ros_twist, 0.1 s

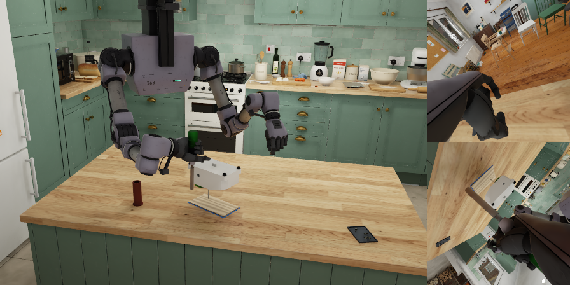R 573 -21 376, 42 90 -14, -88 36 -32, 0, tips 33 78 94, 26 110 122, 5 36 69, -11 31 66, -25 27 67. L 499 299 311, 0 0 -100, -97 26 0, 16, tips 15 -25 109, 23 -68 110, 5 -43 74, -11 -40 66, -27 -37 59. Base. Camera 1771 -618 901, -84 43 -33, 45 89 1

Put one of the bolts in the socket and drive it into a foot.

right_twist: {linear: {x: -0.001, y: -0.002, z: -0.006}, angular: {x: 0.00, y: 0.00, z: 0.00}}
right_gripper: {position: 0.000}
right_thumb: {thumb_x: 0.000, thumb_y: 0.000, thumb_z: 0.000}
right_index: {index_x: 0.000, index_y: 0.000, index_z: 0.000}
right_middle: {middle_x: 0.000, middle_y: 0.000, middle_z: 0.000}
right_ring: {ring_x: 0.000, ring_y: 0.000, ring_z: 0.000}
right_little: {little_x: 0.000, little_y: 0.000, little_z: 0.000}
left_twist: {linear: {x: 0.000, y: 0.000, z: 0.000}, angular: {x: 0.00, y: 0.00, z: 0.00}}
left_gripper: {position: 0.016}
left_thumb: {thumb_x: 0.000, thumb_y: 0.000, thumb_z: 0.000}
left_index: {index_x: 0.000, index_y: 0.000, index_z: 0.000}
left_middle: {middle_x: 0.000, middle_y: 0.000, middle_z: 0.000}
left_ring: {ring_x: 0.000, ring_y: 0.000, ring_z: 0.000}
left_little: {little_x: 0.000, little_y: 0.000, little_z: 0.000}
cmd_vel: {linear: {x: 0.038, y: 0.005}, angular: {z: -0.02}}
